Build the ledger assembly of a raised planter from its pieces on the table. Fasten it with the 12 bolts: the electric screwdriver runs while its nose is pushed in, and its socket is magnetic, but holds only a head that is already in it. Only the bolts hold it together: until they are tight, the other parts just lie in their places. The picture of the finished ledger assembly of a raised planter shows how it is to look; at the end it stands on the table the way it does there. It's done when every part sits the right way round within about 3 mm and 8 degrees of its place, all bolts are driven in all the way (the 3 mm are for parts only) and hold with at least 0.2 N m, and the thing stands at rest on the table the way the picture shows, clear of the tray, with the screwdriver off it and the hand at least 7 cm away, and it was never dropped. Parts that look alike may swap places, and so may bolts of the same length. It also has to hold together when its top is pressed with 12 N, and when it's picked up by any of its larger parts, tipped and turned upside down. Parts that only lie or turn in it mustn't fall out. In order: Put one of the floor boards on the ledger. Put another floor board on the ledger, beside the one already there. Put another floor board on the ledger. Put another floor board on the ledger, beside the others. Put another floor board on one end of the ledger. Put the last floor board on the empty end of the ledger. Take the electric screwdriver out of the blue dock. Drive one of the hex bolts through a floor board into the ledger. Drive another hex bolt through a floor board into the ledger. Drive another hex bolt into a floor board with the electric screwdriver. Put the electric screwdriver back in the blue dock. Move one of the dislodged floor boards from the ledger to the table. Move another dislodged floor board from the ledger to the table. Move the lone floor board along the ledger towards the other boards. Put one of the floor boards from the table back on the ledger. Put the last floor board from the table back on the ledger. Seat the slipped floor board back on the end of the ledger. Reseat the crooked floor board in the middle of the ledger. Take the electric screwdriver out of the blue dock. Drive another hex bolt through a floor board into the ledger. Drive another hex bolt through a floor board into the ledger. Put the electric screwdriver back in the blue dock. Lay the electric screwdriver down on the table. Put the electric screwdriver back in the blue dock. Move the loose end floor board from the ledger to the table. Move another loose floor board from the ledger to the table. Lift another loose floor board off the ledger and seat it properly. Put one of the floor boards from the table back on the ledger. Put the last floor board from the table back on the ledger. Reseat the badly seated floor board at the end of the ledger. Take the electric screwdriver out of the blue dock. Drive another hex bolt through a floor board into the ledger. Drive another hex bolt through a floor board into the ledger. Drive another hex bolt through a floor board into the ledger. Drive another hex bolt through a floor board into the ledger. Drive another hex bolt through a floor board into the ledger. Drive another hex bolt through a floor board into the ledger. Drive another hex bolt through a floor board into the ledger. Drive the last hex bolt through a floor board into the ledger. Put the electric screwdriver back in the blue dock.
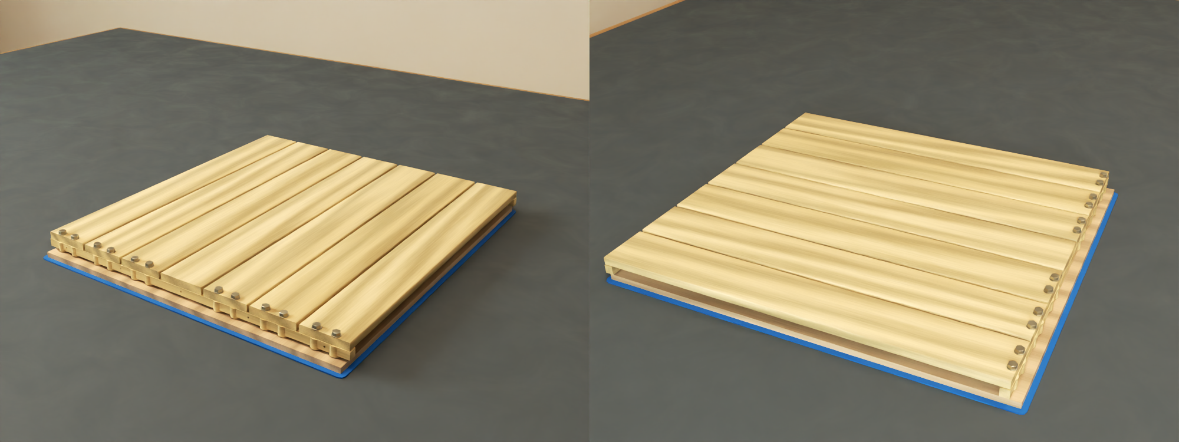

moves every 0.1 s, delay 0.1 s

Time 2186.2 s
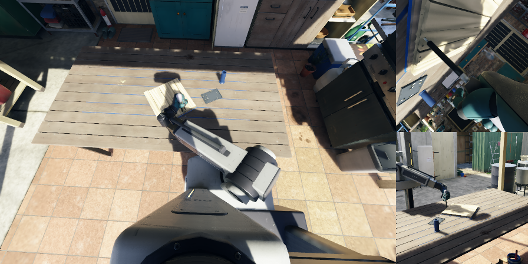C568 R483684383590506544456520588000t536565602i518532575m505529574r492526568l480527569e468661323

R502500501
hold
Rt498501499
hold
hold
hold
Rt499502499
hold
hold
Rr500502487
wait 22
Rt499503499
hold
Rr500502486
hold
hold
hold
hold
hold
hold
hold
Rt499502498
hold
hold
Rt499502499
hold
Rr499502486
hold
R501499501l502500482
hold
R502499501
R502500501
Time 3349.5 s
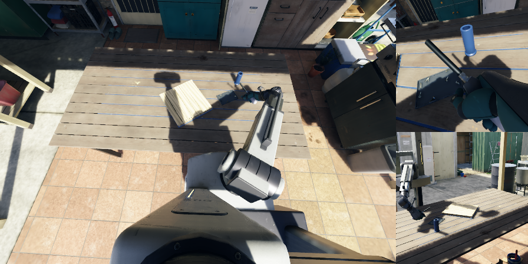C569 R584709394432570477507537593000t535565602i518532574m505529574r492526568l480527569e606657359

R513496514508487489500
R513494516507486489500
R513494517507486489500l502501478
R512493518507487489500
R511493518507486489500
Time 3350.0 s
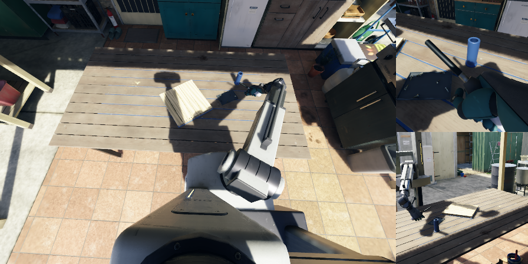C569 R593706403457586474486523596000t535565602i518532574m505529574r492526568l481527569e609652369

R510493517506486489500
R509492518506486489500
R507490519506486489500
R505488519506486490500
R504487518506486490500
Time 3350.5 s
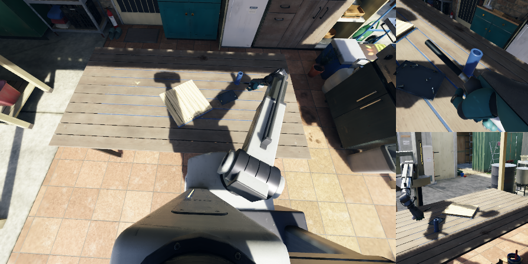C569 R597703412480595475467517593000t535565602i518532574m505529574r492526568l481527569e608645379

R503488516506486489500
R502489516506485489500
R500489517506485490500r500502484
R499489516505486490500
R498488515505486489500
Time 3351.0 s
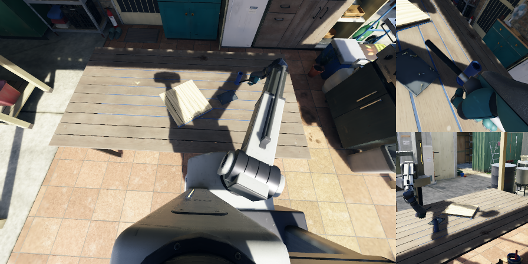C569 R599697421504598483445516582000t535565602i518532574m505529574r492526568l481527569e604638387

R497488515505485489500
R496488515505485490500l501500479
R493488517505485490500
R491489516504485490500
R490489514504485490500
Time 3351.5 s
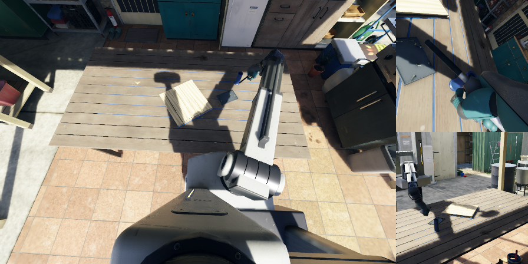C569 R598691430527596497428523566000t535565602i518532574m505529574r492526568l481527569e596632394

R489488513504485489500
R488488513504486489500
R487489512504485490500
R486490510504485490500
R485490509503485489500
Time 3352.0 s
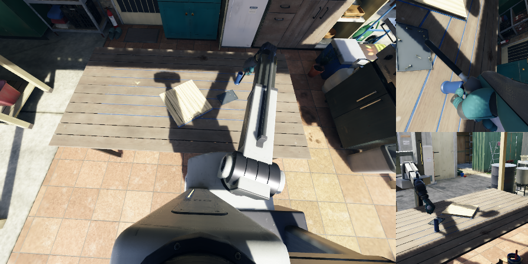C569 R592685437544589514418534546000t535565602i518532574m505529574r492526568l481527569e585627397

R484491508503485489500
R487493506503489492500l502501478
R494497503501495497500
R499499501
hold
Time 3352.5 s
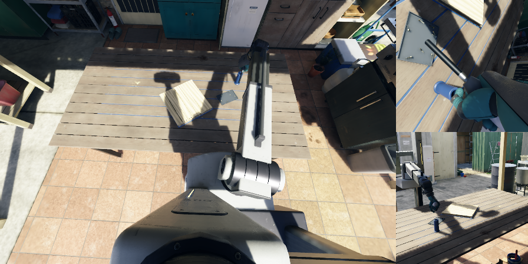C569 R586681441553581526416544532000t535565602i518532574m505529574r492526568l481527569e578625398

R501499500500500500500
Rt498502499
R495500502501496498500l501500478
R488501504502490493500
R483503505502486490500t499502499r499502485
R481505504502485489500
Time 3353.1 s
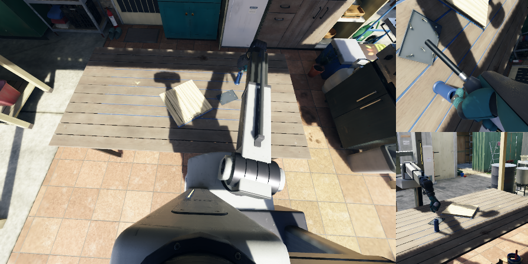C569 R583682442555576533417550524000t535565602i518532574m505529574r492526568l481527569e572626398

R481507503503485489500
R480509503503485490500
R480512502502485490500
R481514501502485489500
R481517499502485489500
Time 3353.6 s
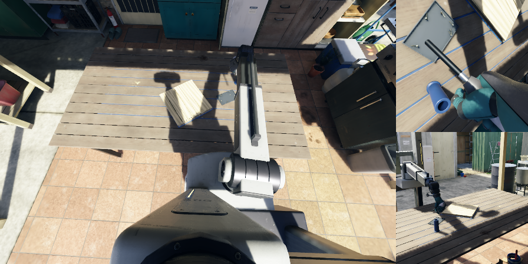C569 R572687444558561555426568502000t535565602i518532574m505529574r491526568l481527569e559633395

R480520498501486489500
R480522497501486489500
R481522496502485489500
R482523494501485489500
R482524493501485489500
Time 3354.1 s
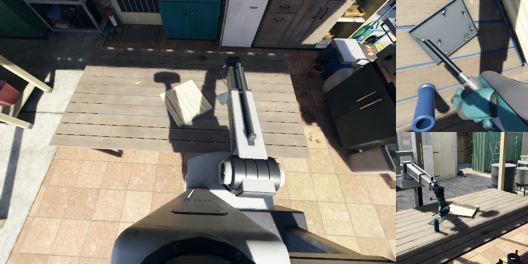C569 R562698443553548570442581488000t535565602i518532574m505529574r491526568l481527569e547646389

R482525493501486489500
R483524492501486489500l502501478
R487521494500489491500r500502484
R492518497500493495500
R496512499
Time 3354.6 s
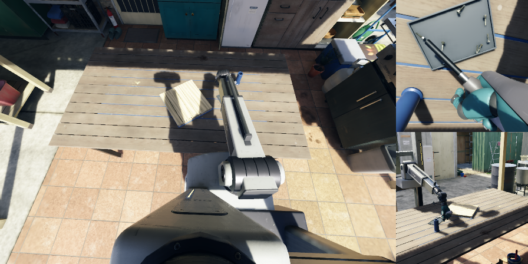C569 R553711440542536583464591479000t535565602i518532574m505529574r492526568l481527569e539659383

R499505499500499500500
hold
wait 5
Rl501500478
Rr500502485
hold
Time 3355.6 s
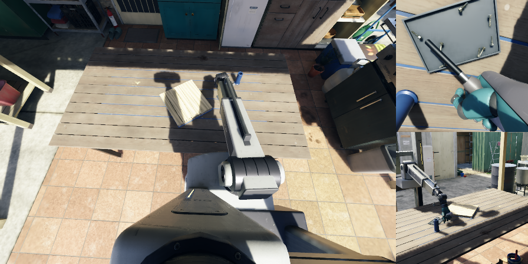C569 R552712440542536584465591479000t535565602i518532574m505529574r492526568l481527569e539660383

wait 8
Rr499502485
hold
Rt500502499
Rl502501478
hold
hold
hold
hold
Rt499502499
hold
hold
hold
Rr500502485
Rt498502499
Rl501500478
hold
hold
R502501500499499500500
R503502500499498500500
R504504499499498501500
R503504499499498501500
R502503500
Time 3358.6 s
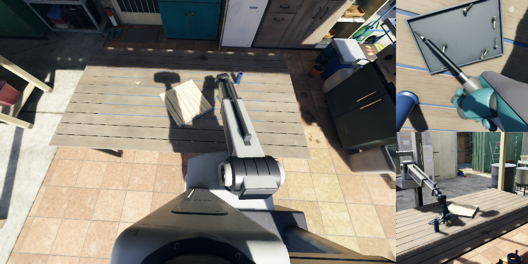C569 R553714440539536584465591477000t535565602i518532574m505529574r492526568l481527569e541661383

hold
R501501500
R501502500
hold
R501501500l502501478
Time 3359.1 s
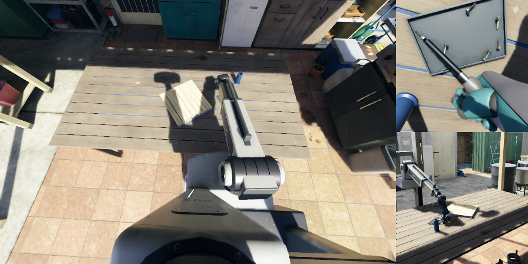C569 R554715440539537584465591477000t535565602i518532574m505529574r492526568l481527569e541662383

hold
R501501500
R501501501
R501502501
hold
R501500500500500500500
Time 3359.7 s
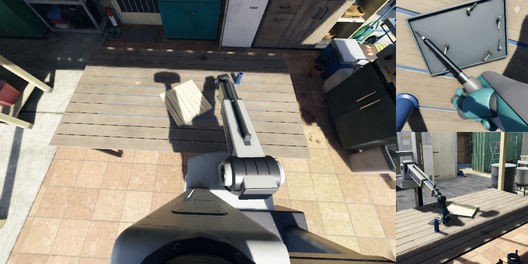C569 R554716440539537584466591476000t535565602i518532574m505529574r492526568l481528569e541662383

hold
Rt499503498
hold
Rl501500478
hold
hold
hold
R500500501
Rt499502499
hold
hold
hold
Rr499502485
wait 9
Rr500502485
hold
Rl502501478
hold
hold
hold
hold
hold
hold
Rl501500478
hold
hold
hold
hold
R502500502500502501500
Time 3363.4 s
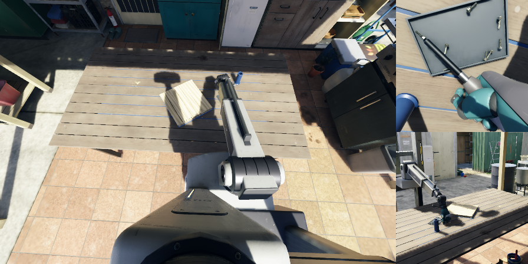C569 R554716440540537584466591476000t535565602i518532574m505529574r492526568l481527569e541662383

R507499505500506501500
R510499505500508501500
R508499502
R505500499
R504500497
